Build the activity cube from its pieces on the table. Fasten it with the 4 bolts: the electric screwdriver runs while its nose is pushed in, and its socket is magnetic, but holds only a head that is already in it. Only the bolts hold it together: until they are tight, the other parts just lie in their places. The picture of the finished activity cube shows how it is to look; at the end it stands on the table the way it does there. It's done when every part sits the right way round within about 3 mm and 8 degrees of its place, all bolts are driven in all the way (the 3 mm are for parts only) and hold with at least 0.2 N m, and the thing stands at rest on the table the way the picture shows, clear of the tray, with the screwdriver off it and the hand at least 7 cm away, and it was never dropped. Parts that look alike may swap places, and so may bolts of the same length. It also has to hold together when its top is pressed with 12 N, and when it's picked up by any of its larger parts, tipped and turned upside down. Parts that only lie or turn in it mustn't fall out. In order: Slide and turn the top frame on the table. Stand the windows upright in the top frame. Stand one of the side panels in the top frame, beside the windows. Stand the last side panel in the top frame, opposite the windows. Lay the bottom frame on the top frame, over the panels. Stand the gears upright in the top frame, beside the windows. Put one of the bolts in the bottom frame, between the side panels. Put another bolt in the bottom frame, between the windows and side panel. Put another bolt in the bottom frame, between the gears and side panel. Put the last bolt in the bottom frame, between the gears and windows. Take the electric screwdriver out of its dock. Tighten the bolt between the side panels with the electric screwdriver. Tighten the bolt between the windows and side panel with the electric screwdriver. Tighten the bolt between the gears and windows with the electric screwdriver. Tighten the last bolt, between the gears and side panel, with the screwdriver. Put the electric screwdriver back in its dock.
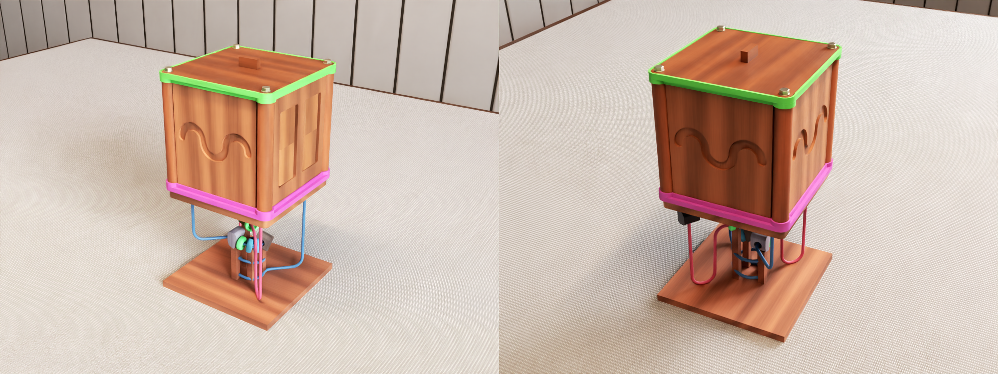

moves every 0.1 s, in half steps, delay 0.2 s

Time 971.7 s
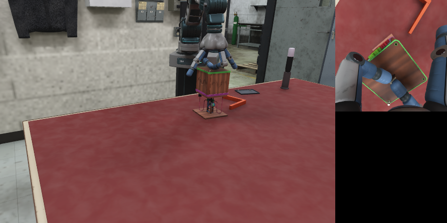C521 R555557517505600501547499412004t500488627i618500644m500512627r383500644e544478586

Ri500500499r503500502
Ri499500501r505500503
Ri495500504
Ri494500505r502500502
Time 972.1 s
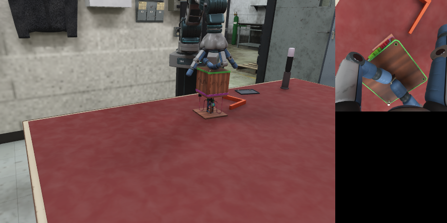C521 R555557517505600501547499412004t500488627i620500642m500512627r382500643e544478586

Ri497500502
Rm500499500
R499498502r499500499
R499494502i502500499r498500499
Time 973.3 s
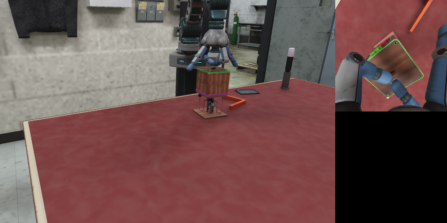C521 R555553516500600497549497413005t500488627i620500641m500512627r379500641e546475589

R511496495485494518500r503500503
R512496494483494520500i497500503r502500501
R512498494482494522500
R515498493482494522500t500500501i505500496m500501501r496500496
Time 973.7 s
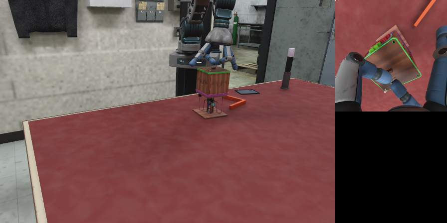C521 R556552515490599488552495415004t500488627i617500644m500512627r381500642e552472593

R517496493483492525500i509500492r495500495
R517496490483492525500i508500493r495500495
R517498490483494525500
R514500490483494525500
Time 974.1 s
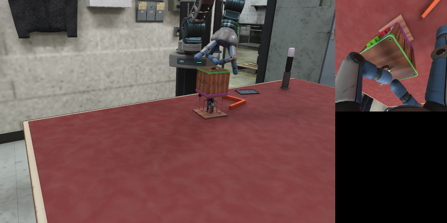C521 R558551513475593473558492419004t500489628i620500642m500511627r379500641e560470596

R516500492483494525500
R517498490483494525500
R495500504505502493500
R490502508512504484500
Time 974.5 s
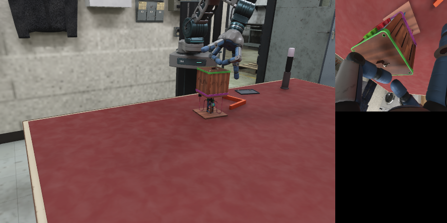C521 R561551511461583461563493423004t500489628i624500638m500512627r376500638e569472597

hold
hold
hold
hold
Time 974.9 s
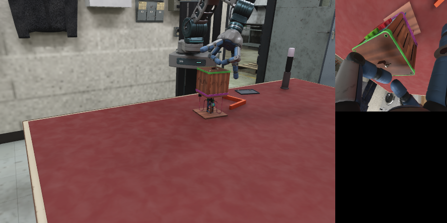C521 R560551511463585463562493422004t500489628i624500638m500512627r376500638e567471597

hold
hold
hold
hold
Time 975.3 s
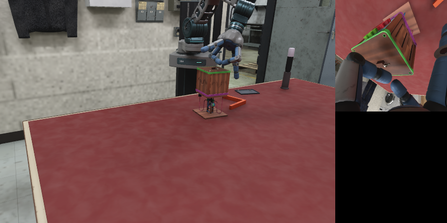C521 R560551511463585463562493422004t500489628i624500638m500512627r376500638e567471597

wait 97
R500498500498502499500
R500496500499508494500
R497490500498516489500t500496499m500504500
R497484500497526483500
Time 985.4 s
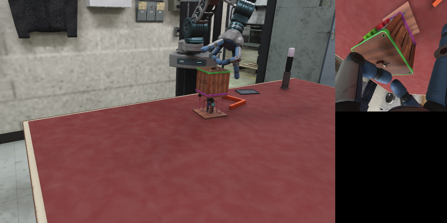C521 R561551511463585463561492421004t500489628i624500638m500512627r376500638e567471597

R496480502496534478500t500497500m500503500
R496478502496540475500
R494476501496544475500
R496478502497546473500
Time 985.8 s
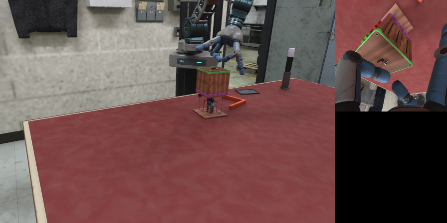C521 R560547512468589468542483411012t500485627i624500638m500515627r376500638e566471597

R497480505498548474500
R492480504500548476500
R495482504502548477500
R496484502501548478500
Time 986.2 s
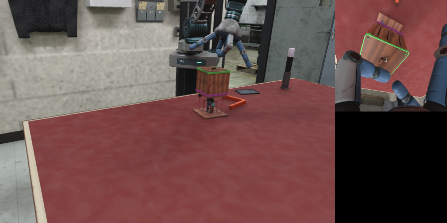C521 R560543513475594476504476403012t500485628i624500638m500516628r376500638e563471596

R498486503502548480500
R495488504502548480500
R495490504504550481500
R493492503505550482500
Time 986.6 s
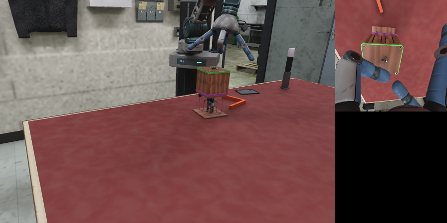C521 R559540513484597484466479408012t500485628i624500638m500516628r376500638e560472593

R496494502507550483500
R494496501508550486500
R494498501508548486500e471522479
R499502502506544487500e459524481
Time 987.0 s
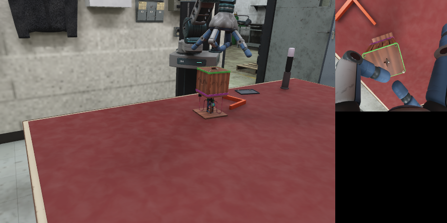C521 R558538514492599492432489428012t500485628i624500638m500516628r376500638e558475590

R493502503507536490500
R498500499506524492500
R504500498503512495500
hold
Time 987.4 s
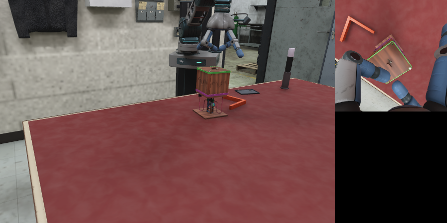C521 R558538515498600499413498451012t500485628i624500638m500516628r376500638e552480586

R497498500500502500500
hold
hold
hold
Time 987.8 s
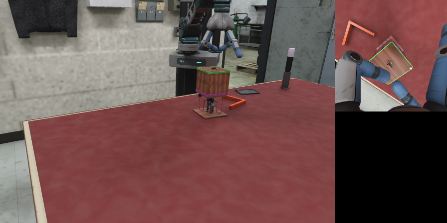C521 R558538515500600500411500455012t500485628i624500638m500516628r376500638e552482584

Rt500492511m500507511
Rt500471527m500530528
Rt500444530m500559531
Rt500436517m500564519
Rt500456503m500551503
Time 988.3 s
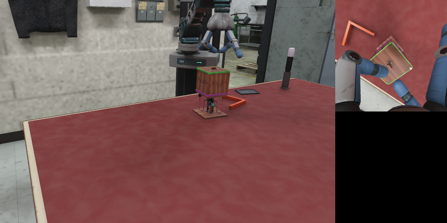C521 R558538515500600500411500455031t500474642i624500638m500524640r376500638e552482584

Rt500478497
Rt500491498
hold
hold
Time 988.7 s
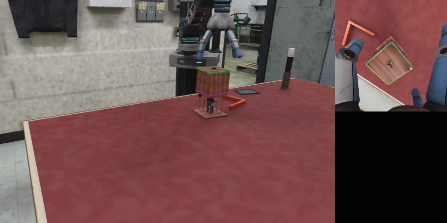C521 R558538515500600500411500455155t500412659i624500638m500587660r376500638e552482584

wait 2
Rt500509500m500492500
R500502500t500513500m500488500
R500504500t500510499m500489499
Rt500509499m500490499
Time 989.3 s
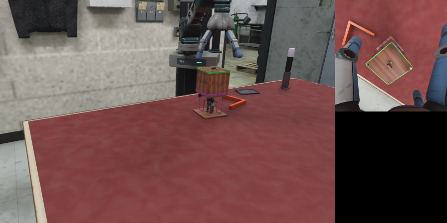C521 R558538515500600500411500455158t500412659i624500638m500589658r376500638e552482584

R499502502t500511500m500489500
R499504502t500512500m500488500
Rt500511500m500488500
R500504500t500511500m500488500
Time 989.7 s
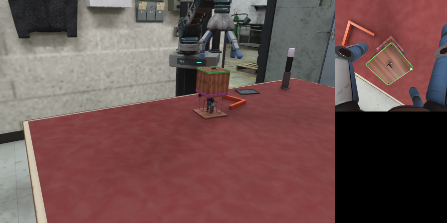C521 R558539515500600500411499455130t500426658i624500638m500575658r376500638e552483584

Rt500511500m500488500
R500504500t500511500m500488500
R498504499t500511500m500488500
Rt500512500m500488500
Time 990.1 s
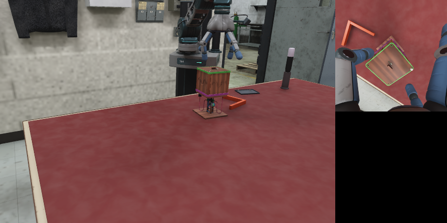C521 R558540515500600500411499455101t500441658i624500638m500561658r376500638e552483584

R500502500t500512500m500488500
R502504501t500512500m500488500
R500504500t500513500m500488500
Rt500513500m500487500
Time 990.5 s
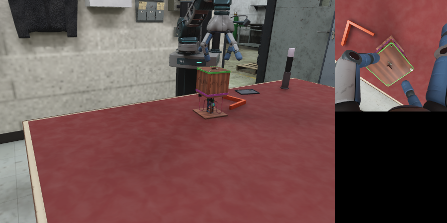C521 R558541515500600500411499455072t500456658i624500638m500546658r376500638e551484584

R500502500t500513500m500487500
R500504500t500513500m500487500
R500504500t500506500m500487500
R499504502t500506500m500494500
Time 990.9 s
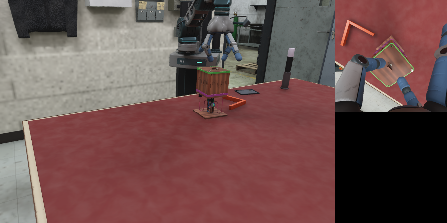C521 R558541515500600500411500455040t500472658i624500638m500531658r376500638e551485583

Rm500494500
R500502500t500506498i499500501m500494497
Rt500501500i501500500m500497500
R500502500
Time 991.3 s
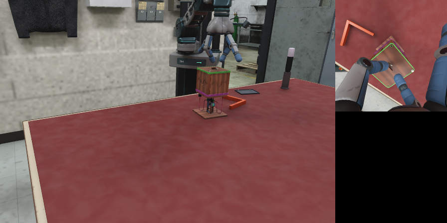C521 R558542515500600500411499455022t500480658i624500638m500521658r376500638e551486583

Rt500499500m500501501
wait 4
Rt500504500m500495500
hold
Rt500504500m500495500
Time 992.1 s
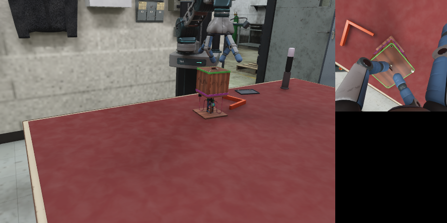C521 R558542515500600500411500455020t500481657i625500638m500520658r376500638e551486583

Rt500504500m500495500
Rt500504500m500495500
Rt500504500m500495500
Rt500504500m500494500
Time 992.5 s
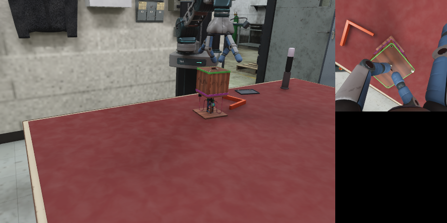C521 R558542515500600500411500455010t500485657i625500638m500515658r376500638e551486583

Rt500504500m500495500
Rt500505500
Rt500502499i499500501m500496498
Rt500504498i497500503m500493496r503500502
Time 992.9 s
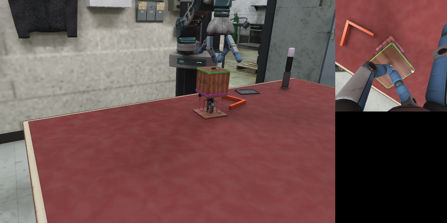C521 R558542515500600500411500455000t500491657i625500638m500508658r376500638e551486583

Ri495500504r504500504
Ri495500504r506500505
Ri495500504r507500505e508504496
Ri493500505r505500504
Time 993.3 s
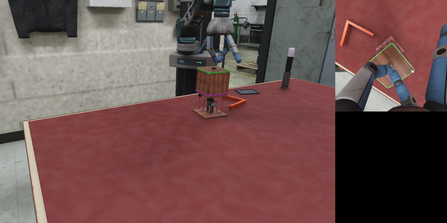C521 R558542515500600500411499455000t500492657i622500640m500507658r378500640e551486583

Ri494500505r506500504
R500500500500498500500i495500504
Ri497500502
hold
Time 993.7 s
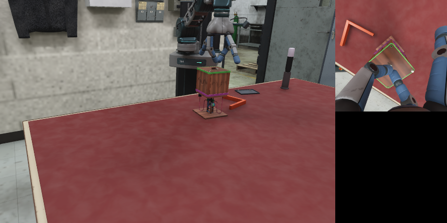C521 R558542515500600500411500455000t500492657i615500646m500507658r385500646e551486583

hold
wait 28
R500504500
R499508502
R497514500
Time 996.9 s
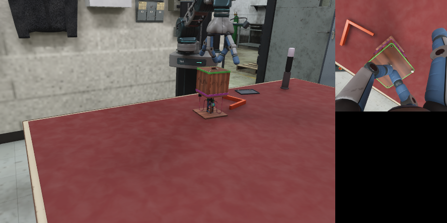C521 R558542515500600500411500454000t500492657i612500648m500507658r388500648e551486583

R497518500501500498500
R499520502
R497516500
R497512500
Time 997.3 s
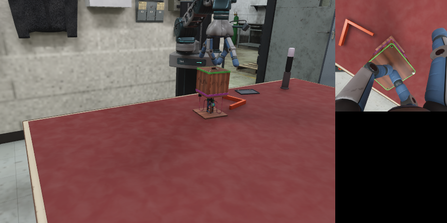C521 R558545515500600500411500454000t500492657i612500648m500507658r388500648e551489582

R500508500
hold
R500504500
hold
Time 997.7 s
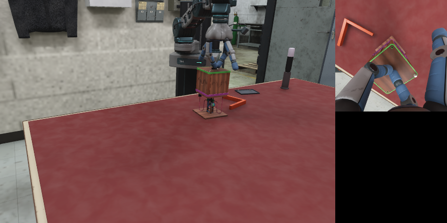C521 R558548515500600500411500454000t500492657i612500648m500507658r388500648e550492582

hold
Rm500495498
hold
hold
